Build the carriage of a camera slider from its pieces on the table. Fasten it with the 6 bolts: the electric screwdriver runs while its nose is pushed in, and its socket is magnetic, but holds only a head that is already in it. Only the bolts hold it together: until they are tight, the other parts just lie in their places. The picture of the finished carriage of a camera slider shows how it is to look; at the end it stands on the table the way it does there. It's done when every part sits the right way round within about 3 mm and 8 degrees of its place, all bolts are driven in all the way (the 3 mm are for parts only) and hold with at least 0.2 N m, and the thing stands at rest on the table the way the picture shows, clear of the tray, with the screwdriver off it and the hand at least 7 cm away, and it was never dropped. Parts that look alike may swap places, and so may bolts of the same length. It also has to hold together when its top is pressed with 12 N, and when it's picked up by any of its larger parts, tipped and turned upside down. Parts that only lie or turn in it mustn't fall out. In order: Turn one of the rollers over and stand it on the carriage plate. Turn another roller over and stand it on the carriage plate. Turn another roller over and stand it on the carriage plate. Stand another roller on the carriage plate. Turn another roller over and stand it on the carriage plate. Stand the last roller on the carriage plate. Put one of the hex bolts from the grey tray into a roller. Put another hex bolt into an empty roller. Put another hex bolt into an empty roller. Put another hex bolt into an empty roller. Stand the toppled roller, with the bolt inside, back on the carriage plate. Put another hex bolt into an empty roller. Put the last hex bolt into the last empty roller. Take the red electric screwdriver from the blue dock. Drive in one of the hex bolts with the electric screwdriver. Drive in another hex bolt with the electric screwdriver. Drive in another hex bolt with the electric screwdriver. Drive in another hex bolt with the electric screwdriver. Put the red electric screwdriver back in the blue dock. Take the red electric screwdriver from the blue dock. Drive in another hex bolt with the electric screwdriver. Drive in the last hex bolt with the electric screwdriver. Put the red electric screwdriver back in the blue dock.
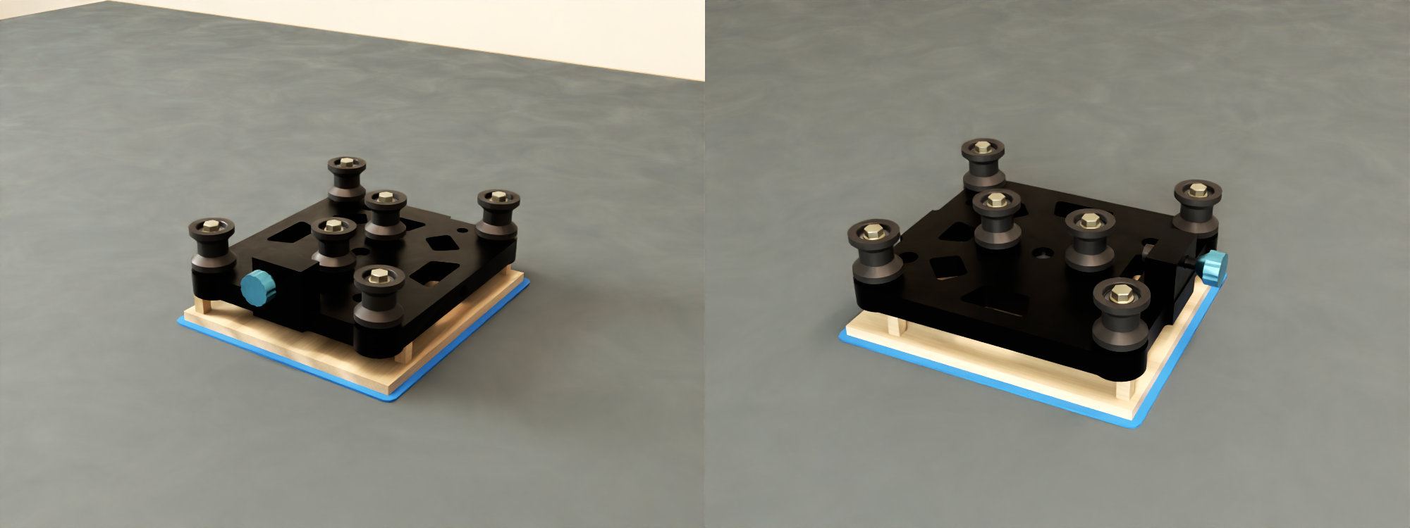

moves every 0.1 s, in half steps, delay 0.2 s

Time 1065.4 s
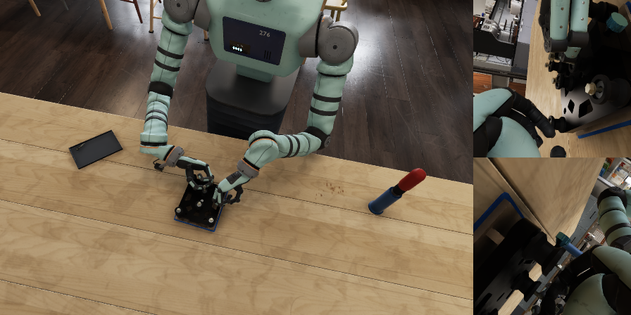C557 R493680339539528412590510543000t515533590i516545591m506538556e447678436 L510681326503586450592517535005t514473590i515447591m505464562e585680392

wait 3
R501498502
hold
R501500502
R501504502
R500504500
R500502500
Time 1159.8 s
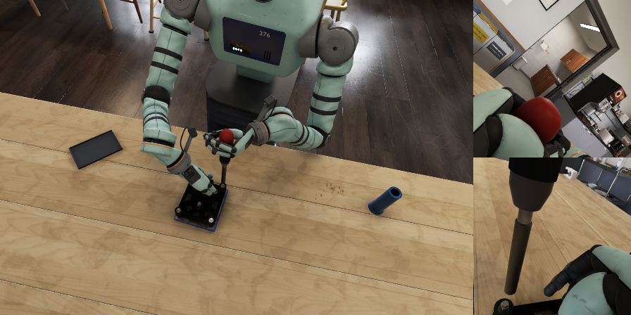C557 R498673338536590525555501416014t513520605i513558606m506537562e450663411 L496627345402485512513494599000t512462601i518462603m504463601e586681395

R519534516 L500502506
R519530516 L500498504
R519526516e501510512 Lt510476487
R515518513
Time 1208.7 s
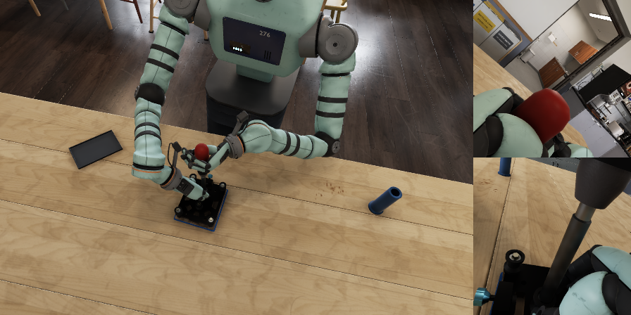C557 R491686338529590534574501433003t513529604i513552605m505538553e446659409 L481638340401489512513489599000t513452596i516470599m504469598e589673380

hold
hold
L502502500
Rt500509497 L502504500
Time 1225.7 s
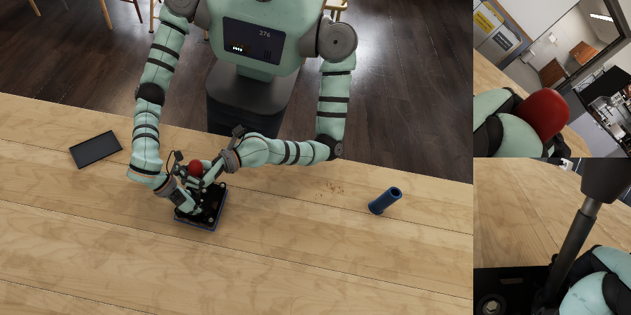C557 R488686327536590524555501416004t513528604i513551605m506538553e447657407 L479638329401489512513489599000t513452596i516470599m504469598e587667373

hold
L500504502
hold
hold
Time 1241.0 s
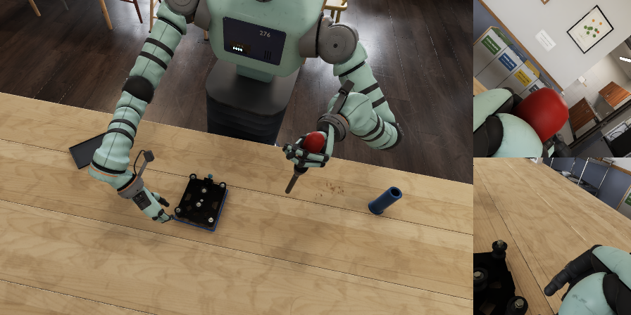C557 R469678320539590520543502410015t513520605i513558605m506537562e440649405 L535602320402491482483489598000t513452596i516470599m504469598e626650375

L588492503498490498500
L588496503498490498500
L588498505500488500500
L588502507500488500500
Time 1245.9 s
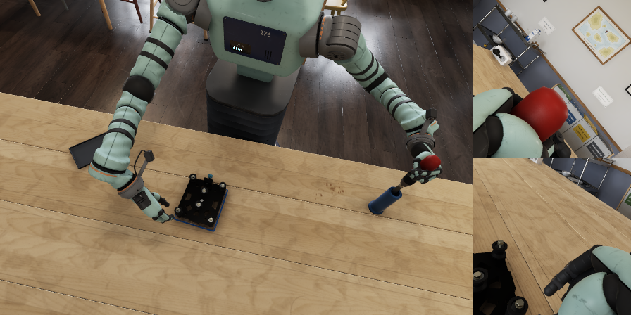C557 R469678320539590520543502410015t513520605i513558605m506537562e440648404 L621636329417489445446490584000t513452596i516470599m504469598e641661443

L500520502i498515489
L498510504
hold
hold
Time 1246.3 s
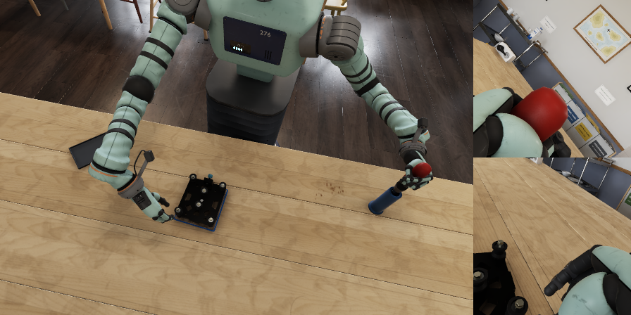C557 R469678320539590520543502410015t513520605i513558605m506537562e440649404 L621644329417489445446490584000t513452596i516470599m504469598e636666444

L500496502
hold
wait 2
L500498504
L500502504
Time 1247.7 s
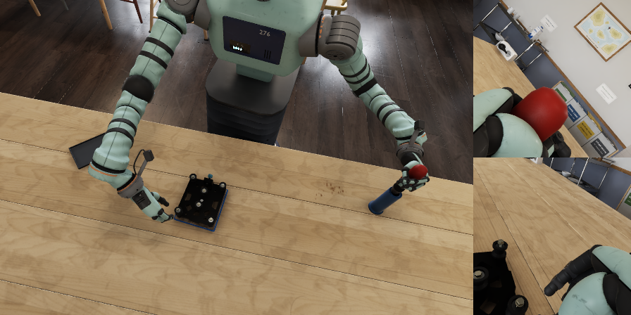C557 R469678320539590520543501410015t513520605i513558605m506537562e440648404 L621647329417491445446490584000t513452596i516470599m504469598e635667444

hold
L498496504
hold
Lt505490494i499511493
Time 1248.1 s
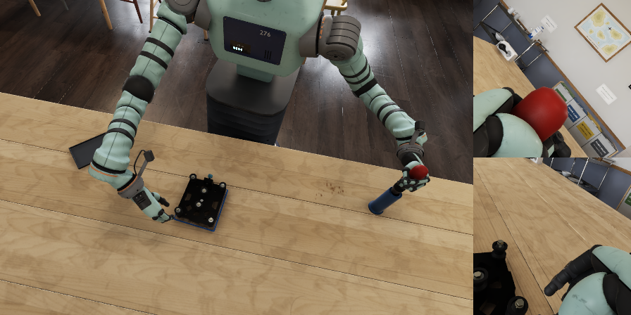C557 R469678320539590520543501410015t513520605i513558605m506537562e440648404 L621647329417490445446490583000t513452596i516470599m504469598e635667444

Lt501498499i500503499
Lt500501500i500499500m500499500
Lt501501500i500500499m500498501
Lt501501500i500500499m500496501
Lt501502500i500498500m500495502
Lt501512504i501486503m500489503
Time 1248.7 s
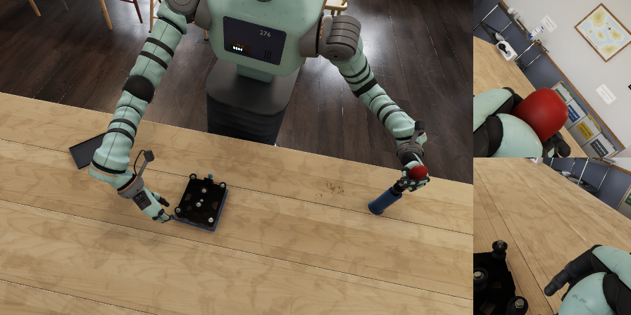C557 R469678320539590520543502410015t513520605i513558605m506537562e440648404 L621647329417490445446490583000t511454596i516468600m505470597e635667444

Lt501527507i502473505m501477507
Lt502541507i502465505m501471509
Lt503552506i502460507m501467510
Lt499547509i502461509m500469510
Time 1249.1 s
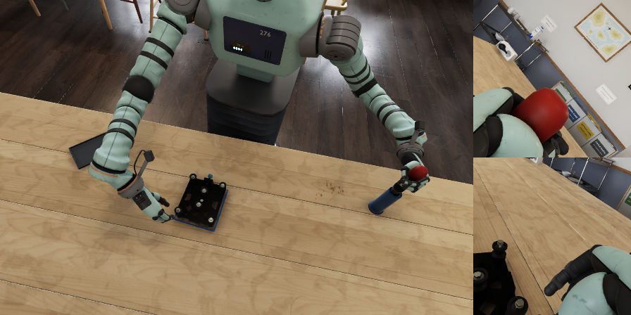C557 R469678320539590520543502410015t513520605i513558605m506537562e440648404 L621647329417490445446490583000t512456596i517466598m504467595e635667444

Lt498557507m499465510
Lt500568503i501455508
Lt500576498i501448505m499484501
Lt505544494i500466498
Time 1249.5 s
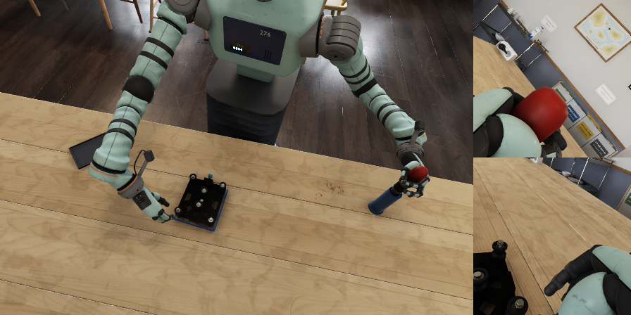C557 R469678320539590520543502410015t513520605i513558605m506537562e440648404 L621647329417490445446490583000t512455595i517462597m504436604e635667444

Lt502497500i499494499m500495500
L500496504t500489503i500509501m500505500
L502496504t499489503m500505500
L506496506t499492502i500503501m500498500
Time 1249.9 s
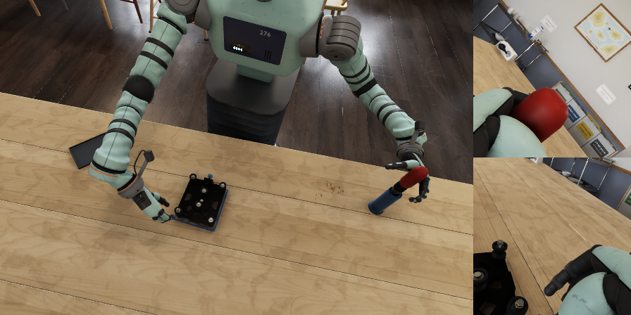C557 R469678320539590520543502410015t513520605i513558605m506537562e440648404 L621647329417490445446490584081t514516601i518412604m503421605e635667444

L511498511
L519498518
L526496522
L532494525
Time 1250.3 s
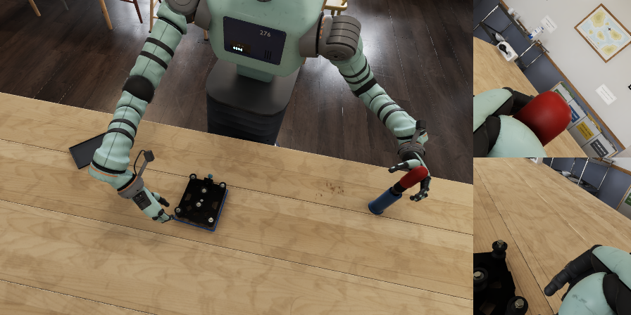C557 R469678320539590520543502410015t513520605i513558605m506537562e440648404 L623647330417490445446490583070t513503605i518420605m503421605e635667445

L538496529
L544496532
L549496534
L555496538
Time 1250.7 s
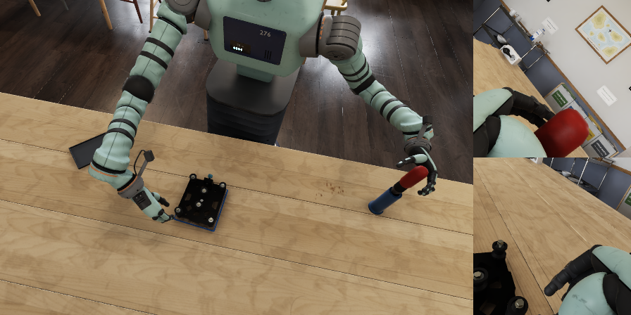C557 R469678320539590520543501410015t513520605i513558605m506537562e440648404 L629647334417490445446490584070t513502605i518420605m503419605e634666448

L557498541
L553498538
L543496534
L534496527
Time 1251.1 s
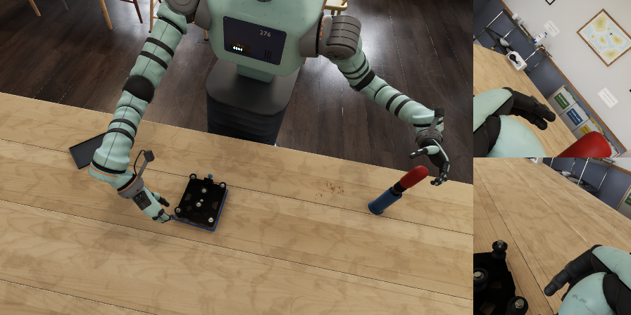C557 R469678320539590520543501410015t513520605i513558605m506537562e440648404 L642646343417490445446490584070t512502605i518420606m503419605e634665452

L521496518
L509496509
L502496504
hold
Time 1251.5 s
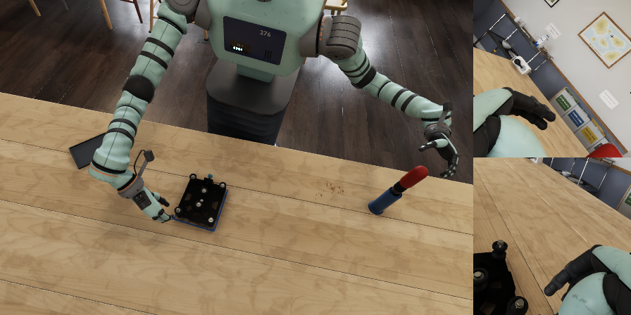C557 R469678320539590520543501410015t513520605i513558605m506537562e440648404 L650646348417490445446491584070t512502605i518420605m503419605e635663454

hold
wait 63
R500494502 L500498504498500500500
R500490502 L502498504496500502500
R506484500500502500500 L502498502494500502500
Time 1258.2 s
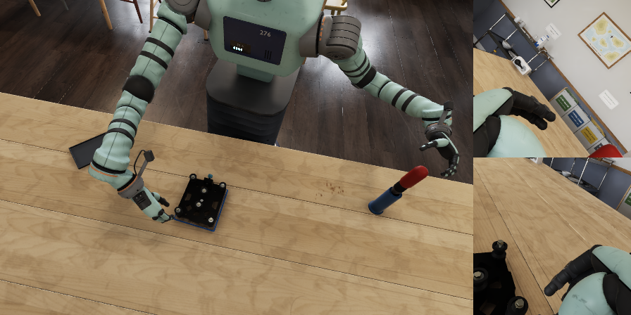C557 R469678320539590520543502410015t513520605i513558605m506537562e440648404 L650646349417490445446491584070t512502605i518420605m503419605e635663454

R514478497500504500500 L504498502490500501500
R533474491500506500500 L504498502490500501500
R554476482500510498500 L502498502492500499500
R562482477498514498500 L502498504496500500500
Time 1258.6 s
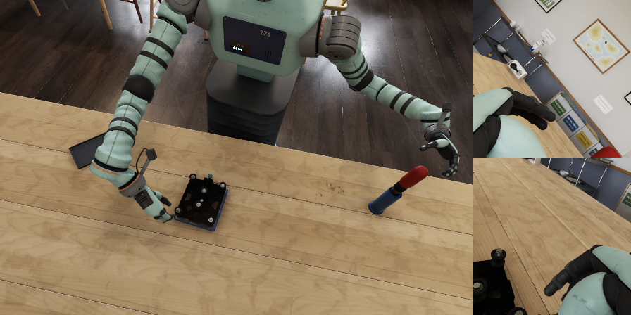C557 R471675319539590519541502409015t513520605i513558605m506537562e440648404 L651647349417486446446495584070t512502605i518420605m503419605e633666452

R562488479498514500500
R547492486498510500500
R527494492500506500500
R512496497 L498496502
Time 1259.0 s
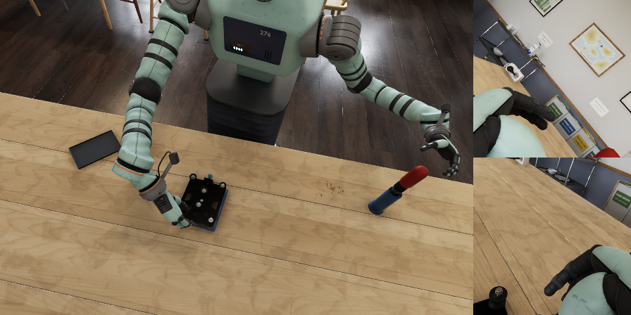C557 R483672314541590516533501406015t513520605i513558605m506537562e446647401 L652647349417484446446497584070t512502605i518420605m503419605e632667451

hold
hold
hold
hold
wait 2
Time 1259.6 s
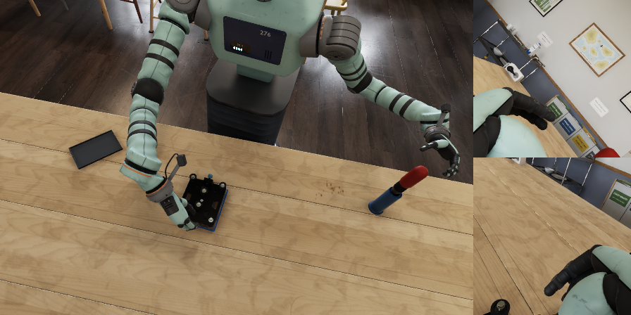C557 R487672313542590515531502405015t513520605i513558605m506537562e448646399 L652647349417484446446497584070t512502605i518420606m503419605e632667451

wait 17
L498496502
L494496500
L486496495
L475496490
L463496483
L452494474
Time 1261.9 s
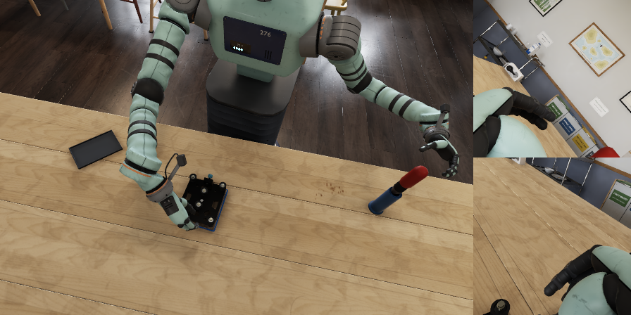C557 R487672313542590515531502405015t513520605i513558605m506537562e448646399 L650647348417485446446497584070t512502605i518420605m503419605e632667451

L448494470502500500500
L448494470
L450492472
L452490474
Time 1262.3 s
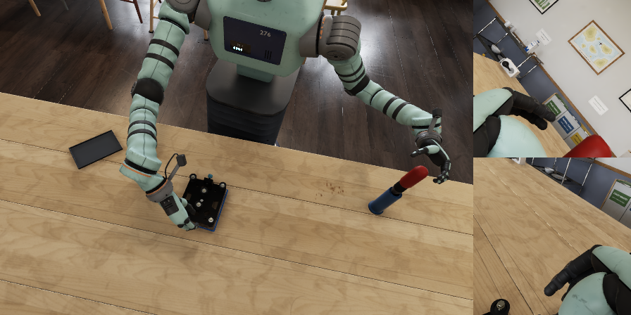C557 R487672313542590515531502405015t513520605i513558605m506537562e448646399 L641647342417485446446496584070t512502605i518420606m503419605e630669449

L456490474
L458492475
L460492477
L465492481
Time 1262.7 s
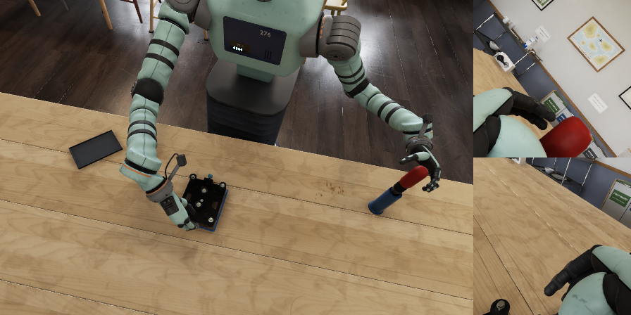C557 R487672313541590515531502405015t513520605i513558605m506537562e448646399 L632646337417485446446496584070t512502605i518420606m503419605e630670447

L473492486
L481494490
L486494495
hold
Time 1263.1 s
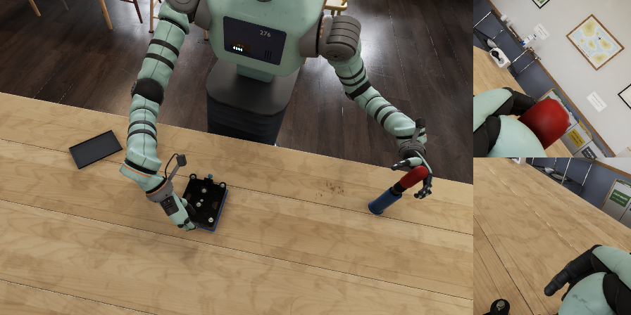C557 R487672313542590515531502405015t513520605i513558605m506537562e448646399 L623645331417485446446496584070t512502605i518420606m503419605e631670444

L496496502
Li500501500m500502500
L498496502t500496500i500504500m500505500
Li500504500m500505500
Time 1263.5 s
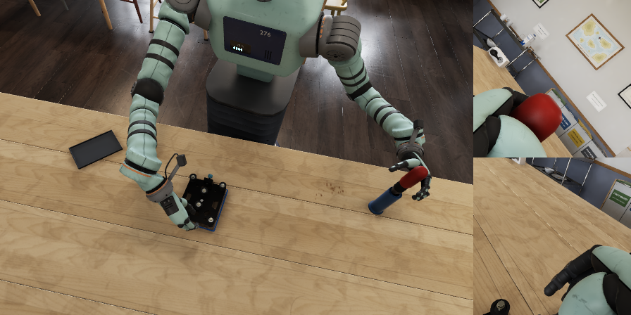C557 R487672313542590515531502405015t513520605i513558605m506537562e448646399 L621644330417485446446496584070t512502605i518420606m503419605e631670443

Li500504500m500505500
Lt500497500i500504500m500505500
Lt500497500i500504500m500505500
Lt500497500i500504500m500505500
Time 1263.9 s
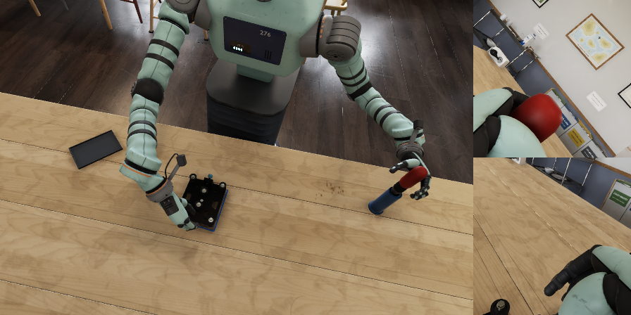C557 R487672313542590515531502405015t513520605i513558605m506537562e448646399 L621644330417485446446496584061t513498605i518424605m503425605e631670443

Lt500497500i500504500m500505500
Lt500497500i500504500m500505500
Lt500497500i500505500m500505500
Lt500497500i500505500m500505500
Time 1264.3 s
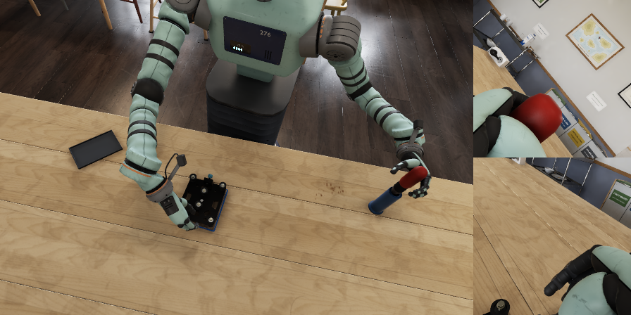C557 R487672313542590515531502405015t513520605i513558605m506537562e448646399 L621644330417485446446496584054t513495605i518428605m503430605e631670443

Lt500497500i500505500m500505500
Lt500497500i500505500m500505500
Lt500497500i500505500m500505500
Lt500496500i500506500m500505500
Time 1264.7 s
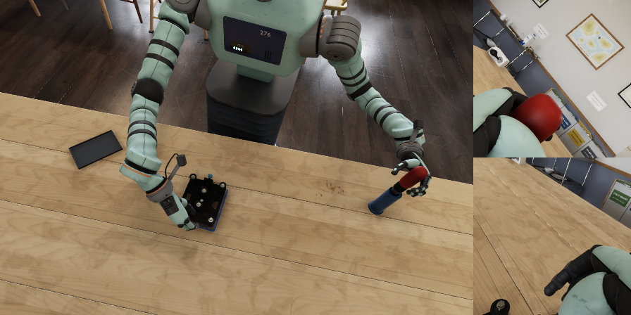C557 R487672313542590515531502405015t513520605i513558605m506537562e448646399 L621644330417485446446496584043t513492605i517435605m503437605e631670443

Lt500495500i500506500m500505500
Lt500495500i500506500m500505500
Lt500494500i500506500m500505500
Lt500494500i500506500m500505500
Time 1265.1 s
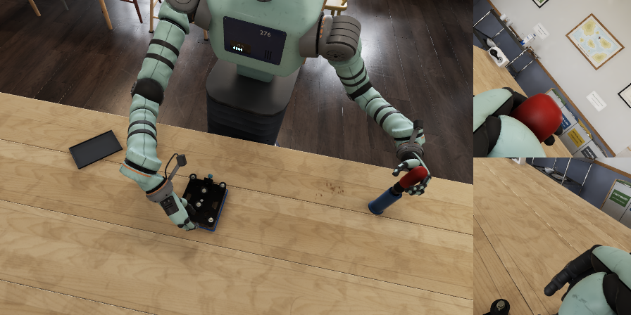C557 R487672313542590515531502405015t513520605i513558605m506537562e448646399 L621644330417485446446496584032t513487605i517442606m503443605e631670443

Lt500494500i500506500m500505500
Lt500493500i500506500m500505500
Lt500493500i500506500m500505500
Lt500494500i500507500m500505500
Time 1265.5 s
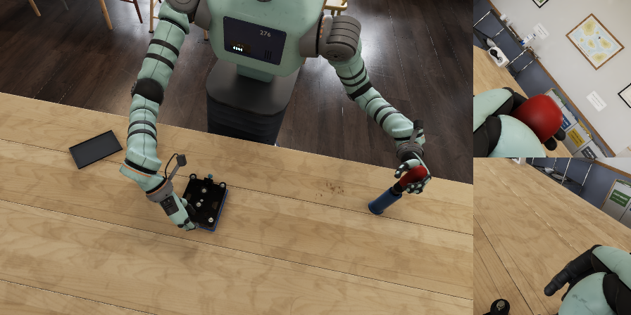C557 R487672313542590515531502405015t513520605i513558605m506537562e448646399 L621644330417485446446496584019t513481605i517449606m503449605e631670443

Lt500496500i500502500m500505500
Lt501488496i499509496m500503498
Lt503473488i498522489m501507495
Lt505463479i498529482m501510493
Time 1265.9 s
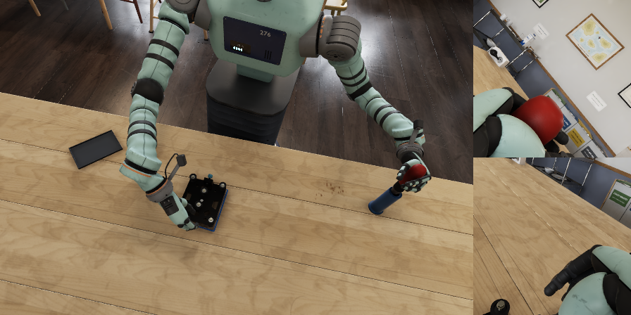C557 R487672313542590515531502405015t513520605i513558605m506537562e448646399 L621644330417485446446496584009t513475605i518452607m503456606e631670443

Lt504470483i498526482
Lt505476486i498524484m500507496
Lm501507496
Lm501508496
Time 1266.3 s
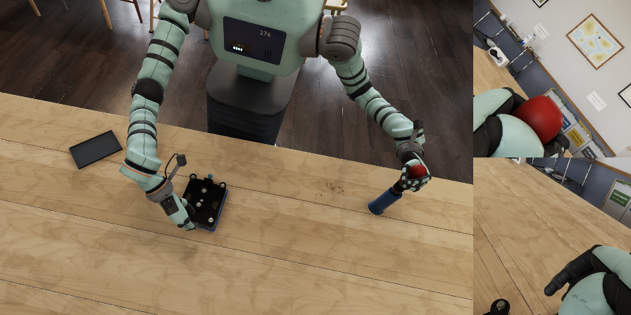C557 R487672313542590515531502405015t513520605i513558605m506537562e448646399 L621644330417485446446496584000t512460600i517460603m503461602e632670443

Lt505477486i497524485
hold
Li497524485m501508496
Lt507476486i497525484
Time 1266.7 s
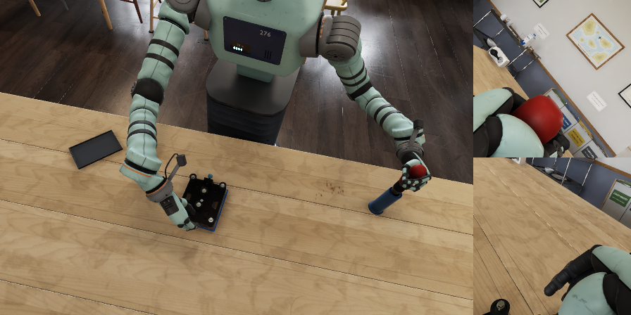C557 R487672313542590515531502405015t513520605i513558605m506537562e448646399 L621644330417485446446495584000t512461600i518460603m504461602e632670443

hold
Lt506476486i497526483
hold
Li497527482m500508495
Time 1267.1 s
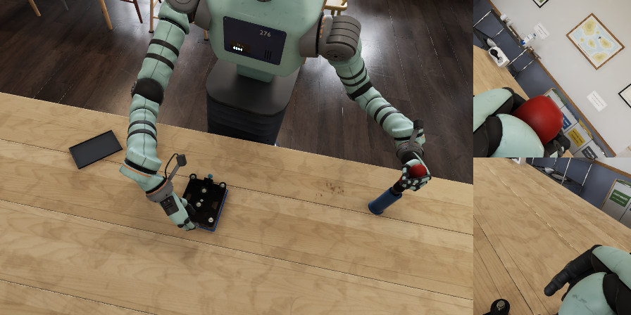C557 R487672313542590515531502405015t513520605i513558605m506537562e448646399 L621644330417485446446495584000t512461600i518460604m504462602e632670443

Lt506476486
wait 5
L500492502i497527481
L500486502t506477487e502500494
L498474502
L498464504i497526482
L498452504
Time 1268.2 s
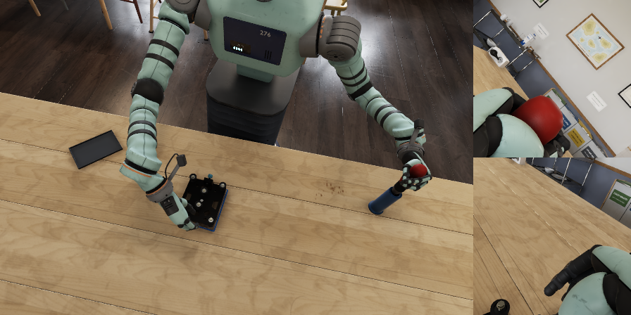C557 R487672313542590515531502405015t513520605i513558605m506537562e448647399 L621644330417485446446495584000t512461600i518461604m504462602e632670443

L498444504
L498442504
L498440504
L498442502500500498500t507477487
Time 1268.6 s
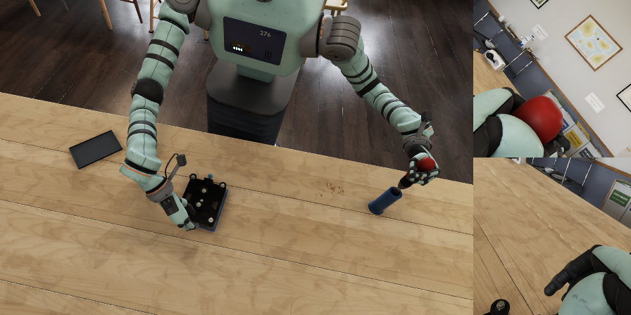C557 R487672313542590515531502405015t513520605i513558605m506537562e448647399 L621635330417485446446495584000t512461600i518461604m504462602e638664443

L498442502
L498442504
L494444504
L484452501500502500500i497527481e517476483
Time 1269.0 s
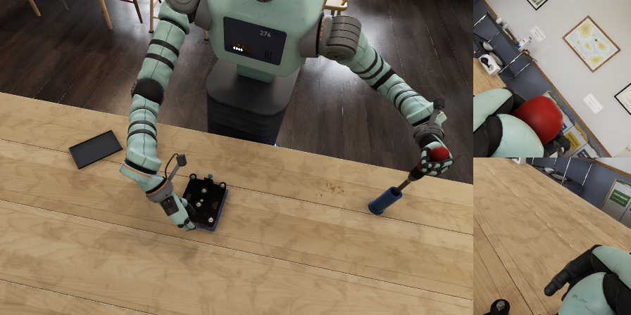C557 R487672313542590515531502405015t513520605i513558605m506537562e448647399 L621623329417486446446495584000t512461600i518461604m504462602e647654442

L472462500500506500500
L454478498500508500500
L440490497500508500500
L430494496498510500500
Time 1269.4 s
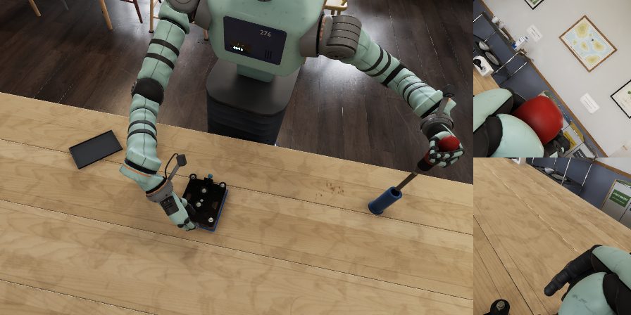C557 R487672313542590515531502405015t513520605i513558605m506537562e448646400 L619614329416486447447495585000t512461600i518461604m504462602e651648439

L426498496500512500500
L424500496500512498500
L424500496500512498500
L424500496500512498500
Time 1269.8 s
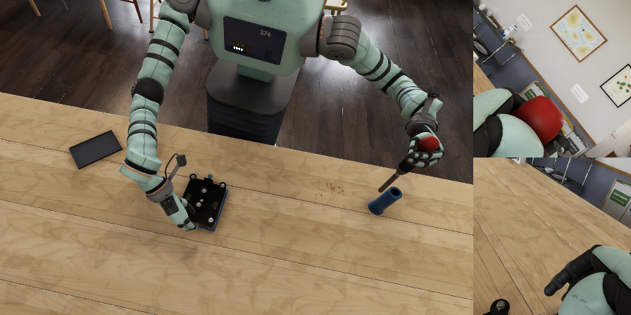C557 R487672312541590515531502405015t513520605i513558605m506537562e448646400 L603613328412485454454495589000t512461600i518461604m504462602e650651432

L422498496500512498500i497527480
L422498494502512498500t508477488
L422500494502512500500
L422500496500512500500
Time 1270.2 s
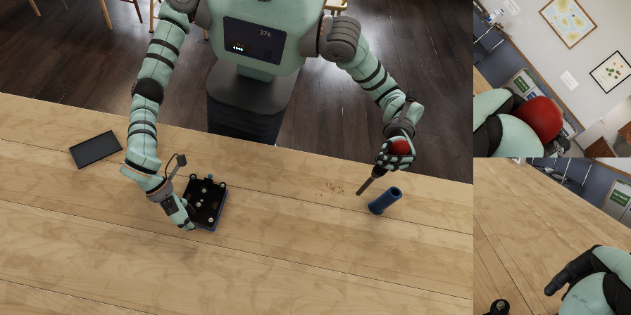C557 R487672313541590515531502405015t513520605i513558605m506537562e448646400 L586614326409485462462495593000t512461600i518461604m504462602e645658421

L424500496500512498500t508477487i497525482
L424500496500512498500
L424500496500512498500
L424500496500512498500i497526481
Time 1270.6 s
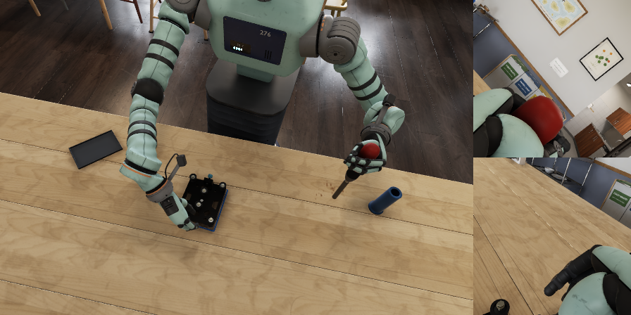C557 R487672312541590515531502405015t513520605i513558605m506537562e448646400 L569615325406485470471495595000t512461600i517463603m504462602e638663409

L422500496500512498500
L422500496500512498500i497526482
L424502496502512498500
L424502496502512498500t508478488
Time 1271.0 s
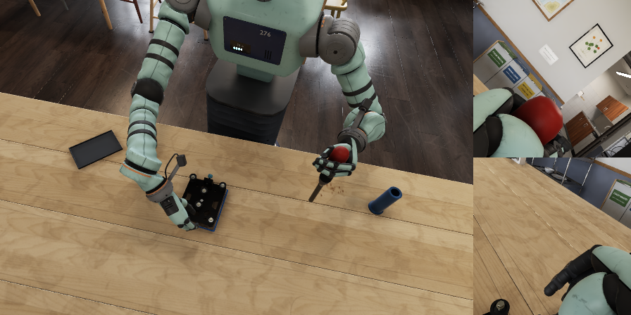C557 R487672312541590515531502405015t513520605i513558605m506537562e448646400 L555616324404485478478495597000t512461600i517463603m504462602e628667398

L424500496500512498500i497527480
L424500494500512498500t508478488i497528480
L424500494500512498500
L424502494500512500500
